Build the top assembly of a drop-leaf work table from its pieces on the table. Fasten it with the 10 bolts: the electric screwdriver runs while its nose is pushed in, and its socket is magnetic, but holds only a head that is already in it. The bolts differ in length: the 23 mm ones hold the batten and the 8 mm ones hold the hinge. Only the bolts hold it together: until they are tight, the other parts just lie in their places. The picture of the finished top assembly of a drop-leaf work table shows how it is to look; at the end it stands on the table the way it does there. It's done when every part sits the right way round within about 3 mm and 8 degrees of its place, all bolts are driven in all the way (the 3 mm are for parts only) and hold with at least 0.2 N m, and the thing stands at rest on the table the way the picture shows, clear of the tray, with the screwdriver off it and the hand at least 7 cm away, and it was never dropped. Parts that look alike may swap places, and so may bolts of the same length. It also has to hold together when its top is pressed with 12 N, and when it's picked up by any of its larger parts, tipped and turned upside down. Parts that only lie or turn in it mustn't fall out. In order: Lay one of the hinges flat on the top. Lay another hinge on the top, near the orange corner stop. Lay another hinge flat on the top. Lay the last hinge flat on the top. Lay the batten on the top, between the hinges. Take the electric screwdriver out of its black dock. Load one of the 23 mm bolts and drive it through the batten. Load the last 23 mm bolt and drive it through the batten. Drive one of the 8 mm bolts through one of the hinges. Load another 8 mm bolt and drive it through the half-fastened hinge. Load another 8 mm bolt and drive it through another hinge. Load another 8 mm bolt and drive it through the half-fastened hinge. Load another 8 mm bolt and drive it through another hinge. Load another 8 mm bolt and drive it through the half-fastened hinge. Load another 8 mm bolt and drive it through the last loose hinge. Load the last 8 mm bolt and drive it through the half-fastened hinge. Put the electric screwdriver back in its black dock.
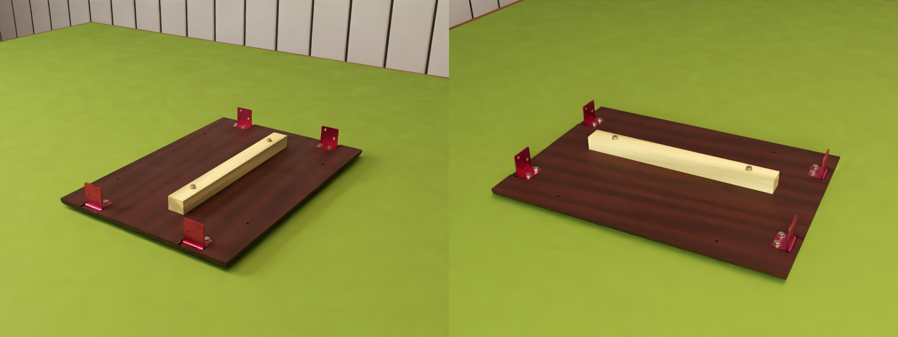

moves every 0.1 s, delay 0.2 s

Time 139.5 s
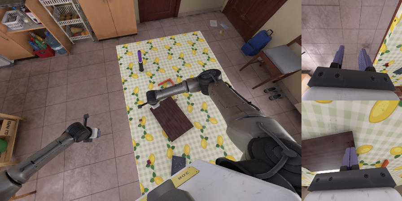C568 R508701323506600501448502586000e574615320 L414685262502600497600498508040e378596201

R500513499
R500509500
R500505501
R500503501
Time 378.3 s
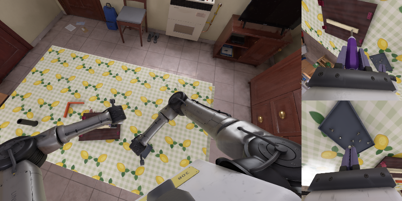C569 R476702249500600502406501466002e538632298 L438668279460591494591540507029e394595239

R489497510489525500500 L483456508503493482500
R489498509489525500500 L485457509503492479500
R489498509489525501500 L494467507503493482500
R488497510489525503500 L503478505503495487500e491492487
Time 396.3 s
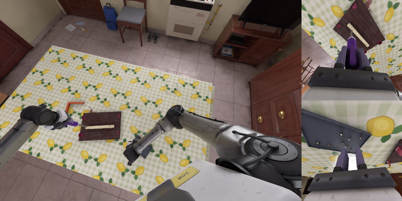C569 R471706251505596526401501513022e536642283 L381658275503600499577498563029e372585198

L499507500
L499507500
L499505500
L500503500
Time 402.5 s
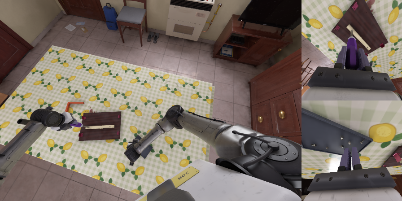C569 R471710251502596526400501502007e535642283 L381667275503600500577498563029e374590200

R500503500
L500504499
R500501499
hold
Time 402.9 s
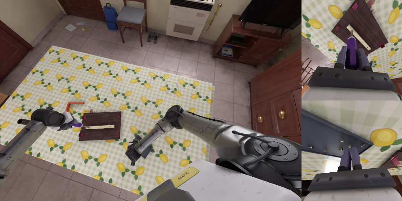C569 R470712250500596527400501498007e535642283 L381668275503600499577498564029e374590200

hold
R500501500
R500502500 L500503500
hold
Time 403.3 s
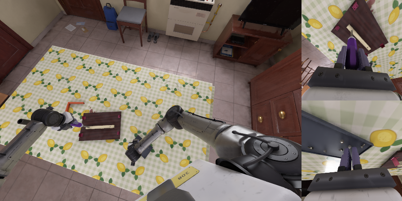C569 R470713250500596527400501498007e535642282 L381668275503600499577498564029e374590200

R501501500
L500503499
R501501501500500500493
hold
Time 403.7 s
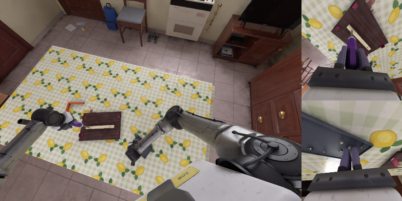C569 R470713250500596526400501498007e535642282 L381668275503600499577498564029e374590200

hold
hold
hold
R500501500
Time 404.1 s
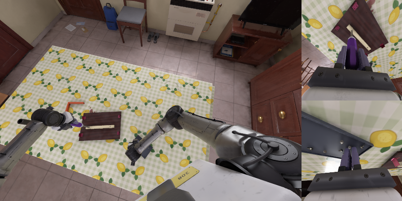C569 R470713250500596526400501498002e535642282 L381668275503600499577498564029e374590200

hold
L500503500
hold
L500503499
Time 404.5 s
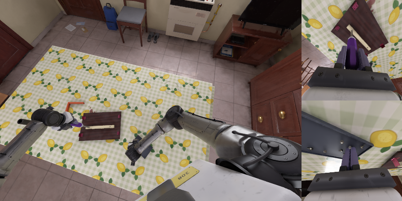C569 R470713250500596526400501498002e535642282 L381668275503600499577498564029e374590200

hold
hold
hold
hold
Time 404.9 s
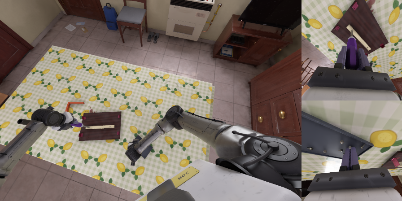C569 R470713250500596526400501498002e535642282 L381668275503600499577498564029e374590200

L500503499
hold
L500504499
hold
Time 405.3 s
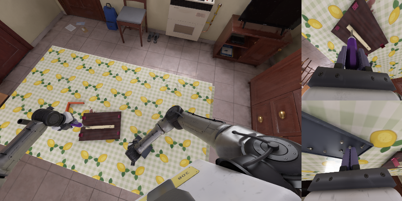C569 R470713250500596526400501498002e535642282 L381668275503600499577498564029e374590200

hold
hold
hold
hold
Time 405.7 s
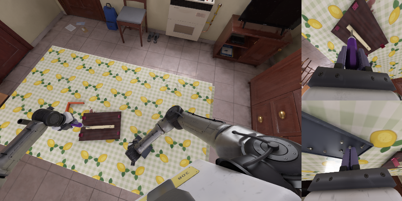C569 R470713250500596526400501498002e535642282 L381669275503600499577498564029e374590200

hold
hold
hold
L500503499
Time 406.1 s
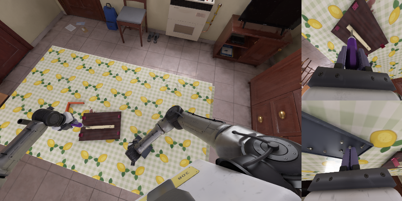C569 R470713250500596526400501498002e535642282 L381669275503600499577498564029e374590200

hold
hold
hold
hold
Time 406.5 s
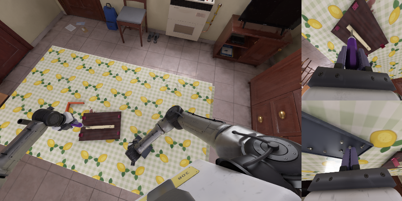C569 R470713250500596526400501498002e535642282 L381669275503600499577498564029e374591200

hold
L500503499
hold
hold
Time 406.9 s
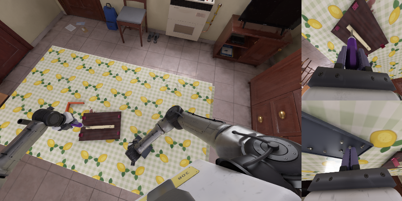C569 R470713250500596526400501498002e535642282 L381669275503600499577498564029e374591200

hold
L500503499
hold
hold
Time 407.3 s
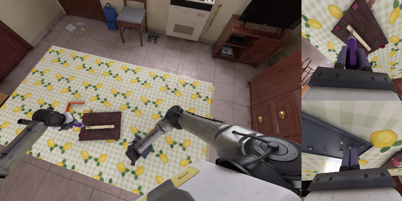C569 R470713250500596526400501498002e535642282 L381669275503600499577498564029e374591200

L500503499
hold
hold
L500503500
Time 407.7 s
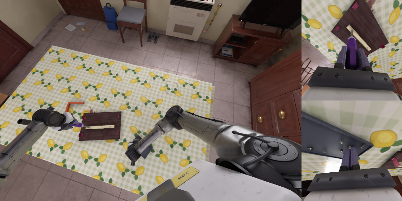C569 R470713250500596526400501498002e535642282 L381669275503600499577498564029e374591200

hold
L500504500
hold
L500503499
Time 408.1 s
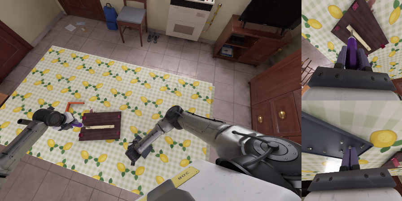C569 R470713250500596526400501498002e535642282 L381669275503600499577498564029e374591201

hold
hold
hold
hold
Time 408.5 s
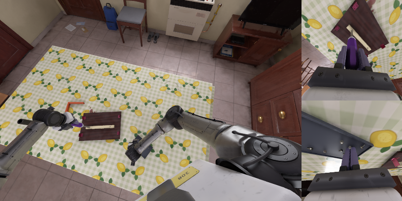C569 R470713250500596526400501498002e535642282 L381670275503600499577498564029e374591201

L499503499
hold
hold
hold
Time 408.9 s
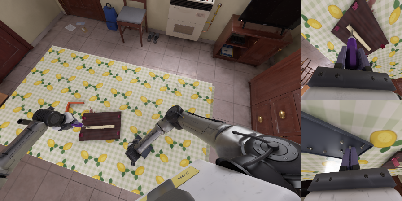C569 R470713250500596526400501498002e535642282 L381670275504600499577498564029e374591201

hold
hold
hold
hold
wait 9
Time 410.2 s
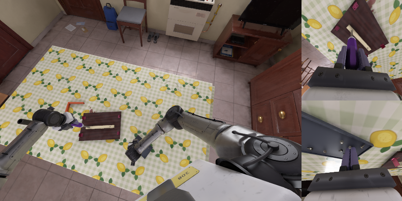C569 R470713250500596526400501498002e535642282 L381670275504600499577498564029e374591201

hold
hold
hold
hold
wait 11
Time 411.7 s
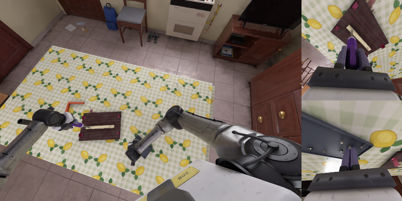C569 R470713250500596526400501498002e535642282 L381670275504600499577498564029e374591201

hold
hold
hold
hold
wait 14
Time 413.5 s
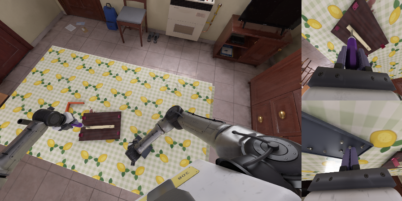C569 R470713250500596526400501498002e535642282 L381670275504600499577498564029e374591201

hold
hold
hold
hold
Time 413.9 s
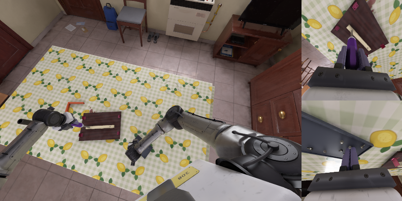C569 R470713250500596526400501498002e535642282 L381670275504600499577498564029e374591201

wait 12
R500500501
R501497501 L500502500500500501500
R501492500 L502501502499500502500
R500487500499501500500 L506500504497500504500e501498512
R499484502498503500500 L510500507495500507500
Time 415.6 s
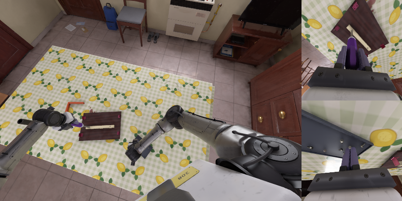C569 R470712250500596526400501498002e535642283 L381669276503600499577498564029e374591201

R498484504496508500500 L514501511493500509500
R496486506493513500500 L517503512492500511500
R494491508490518501500 L517504512491500511500
R492494509488521503500 L516505512491500510500
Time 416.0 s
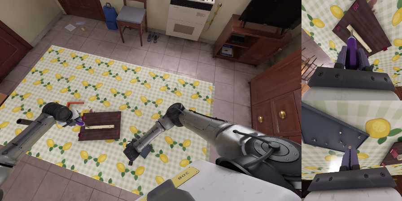C569 R472706251502598522400500507002e538642284 L388670279491599489577513563029e377591208

R491496509487523504500e511501502 L516506512491500510500
R491497509486524505500 L515504511492500510500
R489496510487524506500 L511499508494500507500
R489496511488524507500 L508491506496501504500
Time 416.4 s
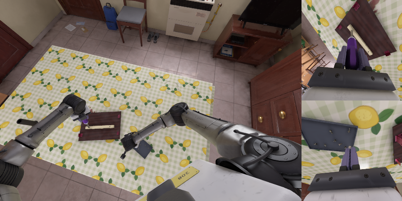C569 R469703256502600502408501539002e542643285 L395672284475594476573534559029e384594223

R488496511489524508500 L507482503499502501500
R490496512490524509500 L512476501502504498500
R490496512490524510500 L520471498504508494500e490484491
R489496512491524511500 L531467497506512490500
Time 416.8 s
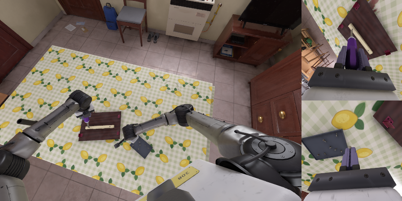C569 R464701263488598486428502569002e546644286 L397666287470592473572540557029e386592229

R488496512493524512500 L540464497507515486500
R488495512494523513500 L545465496507517484500
R488494513495523514500 L548465495507517484500e493489492
R488494514496524514500 L546469495506515485500
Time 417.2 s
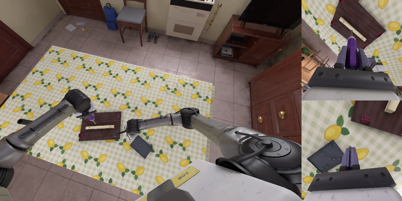C569 R460700268466592481457502590002e554647283 L411652286482598487587521544029e381586224

R488494515497524514500 L541479496504512488500
R488494515499524514500 L534489496503508492500
R488494515500524514500 L524496498501504496500
R488494515501524514500 L514500498
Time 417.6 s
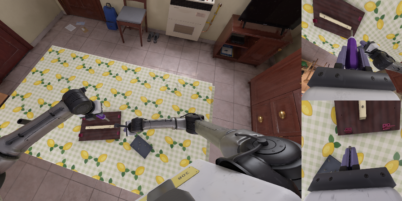C569 R457698274442581493492503600002e561651276 L430641284500600497597500526029e380583222

R489495516503524514500 L506501499
R489494516504524513500
R489494516505524513500
R489494517506523512500
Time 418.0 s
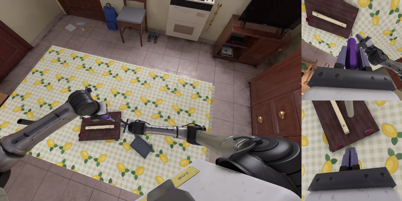C569 R453696280428567518527503596002e562656261 L436641283502600498597498524029e381584224

R490493518505519509500
R491493516504513506500 L500499500501500500500
R492495513503508504500
R494497508e490500498 L500499501
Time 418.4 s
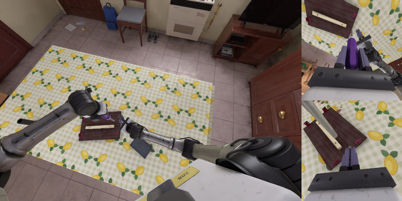C569 R449693287428554544554504584002e555658241 L436641283502600498597498524029e381584224

R496498504
R499499502
hold
R500500499500501500500
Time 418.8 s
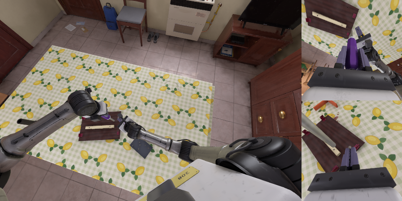C569 R447692290429551549558504581002e551658239 L436641283502600499597498524029e381584224

hold
hold
hold
hold
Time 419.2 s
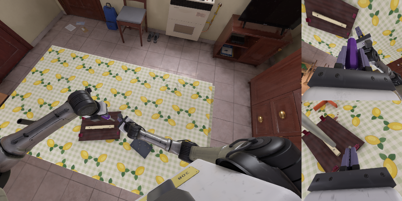C569 R447692290430551549559504581002e551657238 L436641283502600499597498524029e381584224

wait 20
L501499503
L502500506500501500500
L504501509e504497509
L504501510500501500500
L504501509
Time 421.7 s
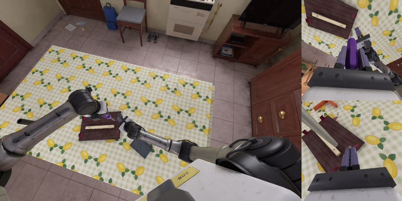C569 R447692289430551549559503581002e551657238 L436641285502600498597498524029e382584225

L503500507500501500500
hold
hold
R500500500
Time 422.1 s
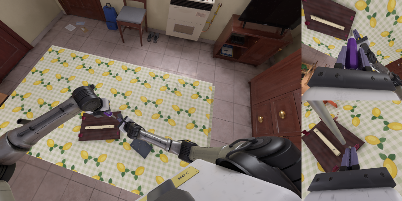C569 R449693289430551550560503580002e552659236 L440643288502600498598498521029e385585229

hold
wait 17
L502500501
L504500501
L505500500
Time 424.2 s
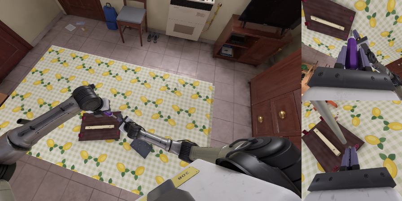C569 R447692289430551549559504581002e551657238 L438642289502600498598498522029e384584229

L506501500
L505501500
R500499500 L503501500
R500499500 L501501500
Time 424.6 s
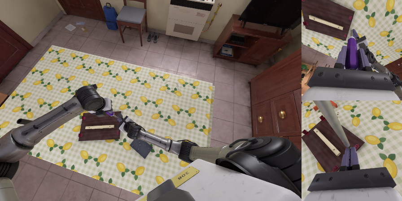C569 R447692289430551549559504581002e551657238 L441642289502600498598498522029e385584230

hold
L500500501
L500501501
hold
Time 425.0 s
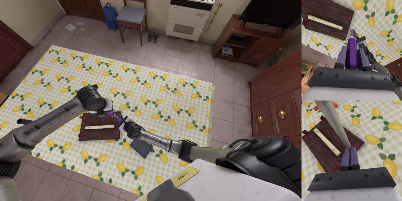C569 R449693289430551550560504580002e552659236 L443644288502600498598498521029e387586231

L500501500
L500501500
L500501500
hold
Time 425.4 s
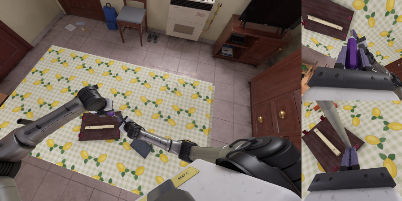C569 R447692289430551549559504581002e551657238 L441644289502600498598498522029e385585231

L500500500
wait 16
R500500500500500500515
R500500500500500500512
hold
hold
hold
hold
hold
hold
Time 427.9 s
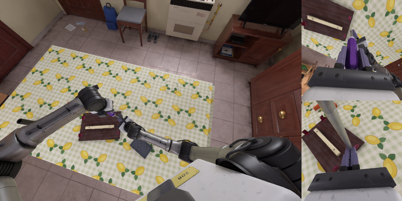C569 R447692289430551549559503581002e551657238 L441644289502600498598498522029e385586231

hold
hold
hold
R503501498 L499498500
R506502495 L499498498
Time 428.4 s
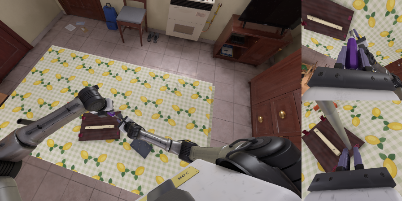C569 R447692289430551549559504581014e551657238 L441644289502600498598498522029e385586231

R510503491499498499500 L498500493
R513504488498496497500 L496504486
R515504485497491494500 L493511477
R514504481496486492500 L491516469
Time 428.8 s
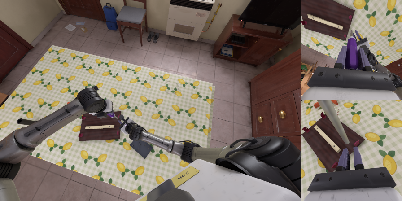C569 R451693287429553547557504582014e554658237 L440645287502600498598498522029e385586230

R512505480495482489500 L490519467
R511506480494480486500 L491520468
R511505481494478485500 L492521475
R512505481495477484500e504491542 L494521482
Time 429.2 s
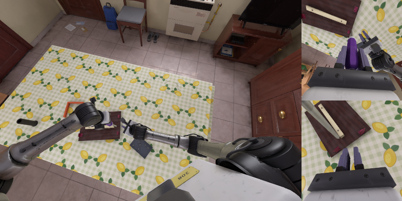C569 R458696278430565528539502592014e565660245 L439654273502600499598498521029e381590219

R512504482497477484500 L497517490
R512504482498478484500 L499511497
R512504481500478484500 L499505500
R512504482501478484500
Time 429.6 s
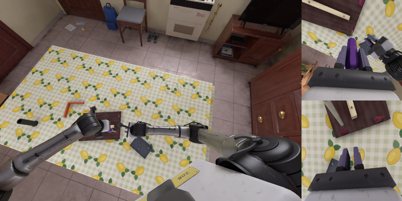C569 R461696272442582502507502600014e565655263 L435661267502600498598498522029e378593212

R512503482502478484500
R513503483504478484500
R513503483505478484500
R513503484506478485500
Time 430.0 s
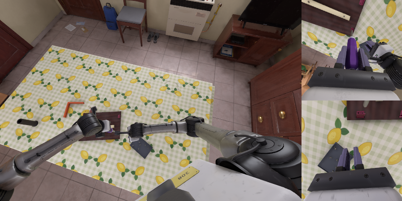C569 R465697264465593489474502597014e561652272 L435662267502600498598498522029e378594212

R512502485508478486500
R512502485509478486505
R512502485510478487500
R512502486510478488504
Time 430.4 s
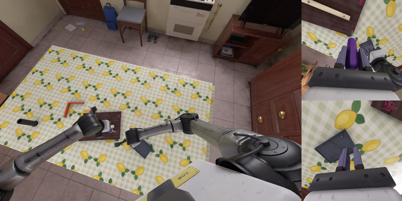C569 R470698257490599493444501583014e554650276 L435662267502600498598498522029e378594212

R512502487511479489500
R511502487513479490503
R509504488513479491500
R507507491513480492503
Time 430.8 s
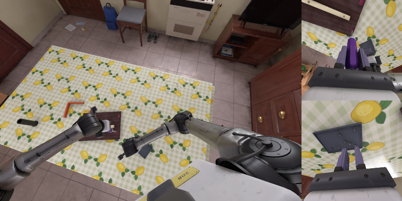C569 R474698251507599509420500560018e546648277 L435662267502600498598498522029e378594212

R505511495511483494500
R503514498508487496500
R501514499505492498500 L500499500
R500510500503496500500
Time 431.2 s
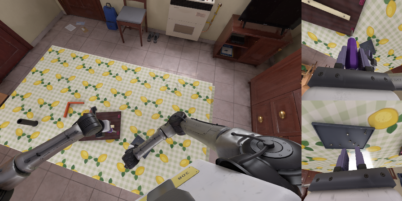C569 R476702246512595530407501536021e539647276 L435662267502600498598498522029e378594212

R500505500
R500502500500500500504
hold
hold
